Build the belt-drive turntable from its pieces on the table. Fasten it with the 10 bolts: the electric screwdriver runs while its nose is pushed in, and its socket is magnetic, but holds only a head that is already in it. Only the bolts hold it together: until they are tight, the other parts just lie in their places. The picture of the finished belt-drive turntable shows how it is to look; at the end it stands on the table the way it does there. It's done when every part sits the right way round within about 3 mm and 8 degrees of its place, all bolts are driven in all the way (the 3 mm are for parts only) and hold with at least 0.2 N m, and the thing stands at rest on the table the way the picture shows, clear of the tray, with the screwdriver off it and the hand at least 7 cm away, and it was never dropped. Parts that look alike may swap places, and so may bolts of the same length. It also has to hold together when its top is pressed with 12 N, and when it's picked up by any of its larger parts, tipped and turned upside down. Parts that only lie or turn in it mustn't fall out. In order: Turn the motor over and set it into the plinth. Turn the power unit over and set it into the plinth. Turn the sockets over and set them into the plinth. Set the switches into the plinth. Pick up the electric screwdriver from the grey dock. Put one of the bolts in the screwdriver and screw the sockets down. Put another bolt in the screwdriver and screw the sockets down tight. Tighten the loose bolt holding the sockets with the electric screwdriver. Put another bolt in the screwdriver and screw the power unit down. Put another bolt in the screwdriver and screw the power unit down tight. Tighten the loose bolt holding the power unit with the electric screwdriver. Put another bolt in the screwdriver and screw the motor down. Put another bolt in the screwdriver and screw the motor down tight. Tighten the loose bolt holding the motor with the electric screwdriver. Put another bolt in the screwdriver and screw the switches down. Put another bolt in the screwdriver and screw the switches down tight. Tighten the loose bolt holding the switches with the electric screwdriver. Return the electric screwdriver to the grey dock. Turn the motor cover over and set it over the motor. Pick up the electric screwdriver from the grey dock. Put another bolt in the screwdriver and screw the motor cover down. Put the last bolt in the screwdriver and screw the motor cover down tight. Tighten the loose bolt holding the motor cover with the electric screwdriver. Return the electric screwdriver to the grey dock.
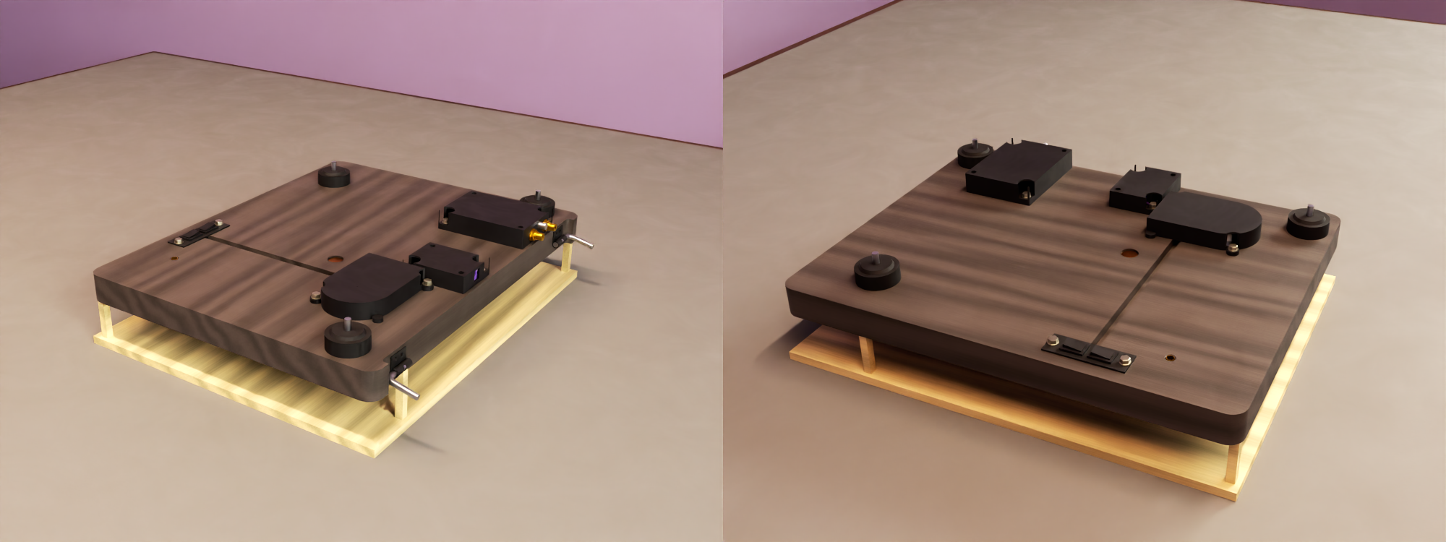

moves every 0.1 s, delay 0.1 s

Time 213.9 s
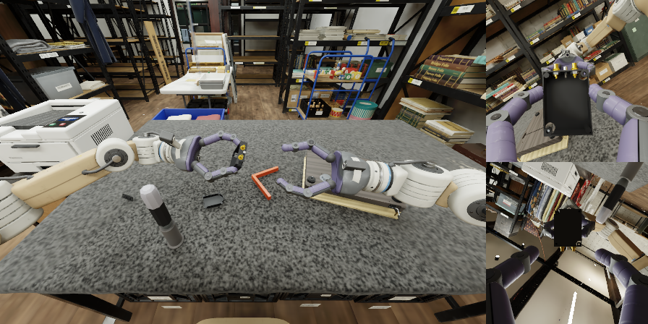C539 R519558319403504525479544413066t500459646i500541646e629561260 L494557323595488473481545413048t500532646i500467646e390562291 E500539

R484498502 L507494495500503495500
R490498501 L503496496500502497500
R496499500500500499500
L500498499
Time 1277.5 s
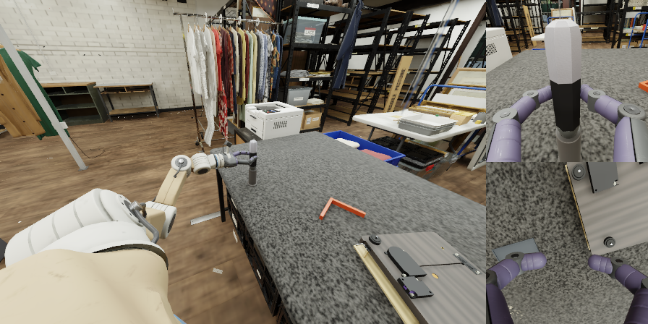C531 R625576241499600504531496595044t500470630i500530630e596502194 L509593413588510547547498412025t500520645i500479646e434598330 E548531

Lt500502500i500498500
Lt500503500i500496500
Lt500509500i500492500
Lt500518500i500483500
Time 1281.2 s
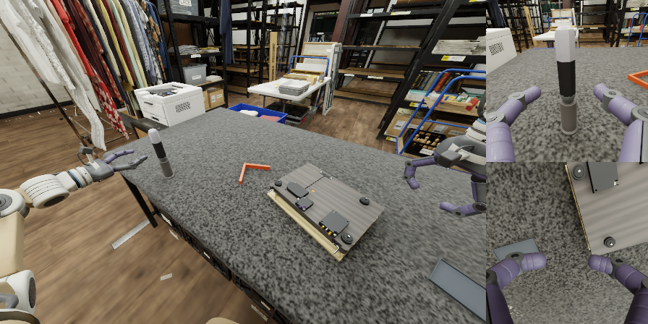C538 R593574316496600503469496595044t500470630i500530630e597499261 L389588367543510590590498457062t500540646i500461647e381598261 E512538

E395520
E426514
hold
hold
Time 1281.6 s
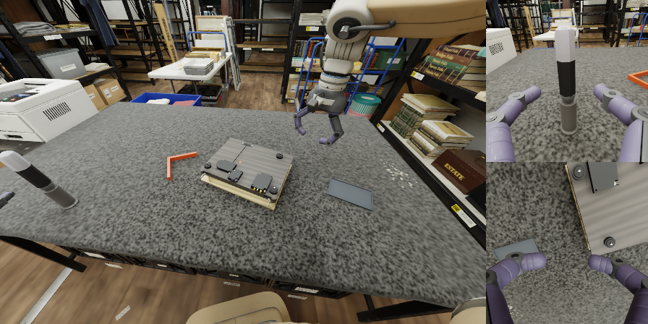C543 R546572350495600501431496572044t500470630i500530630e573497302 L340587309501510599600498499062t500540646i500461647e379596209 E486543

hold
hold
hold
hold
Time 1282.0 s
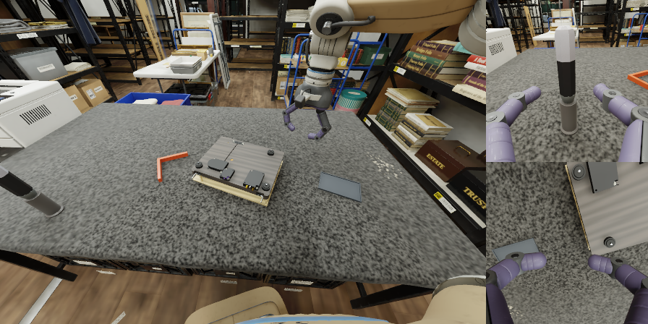C543 R542572352495600501428496570044t500470630i500530630e571497305 L337586303497510599600498503062t500540646i500461647e379596205 E484543

hold
hold
hold
hold
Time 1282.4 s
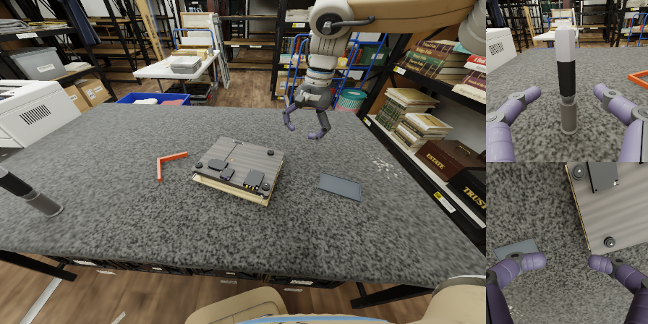C543 R542572352495600501428496570044t500470630i500530630e571497305 L337586303497510599600498503062t500540646i500461647e379596205 E484543

hold
hold
hold
hold
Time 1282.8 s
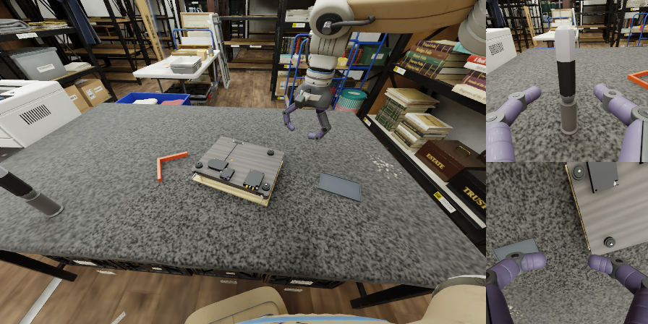C543 R542572352495600501428496570044t500470630i500530630e571497305 L337586303497510599600498503062t500540646i500461647e379596205 E484543

done
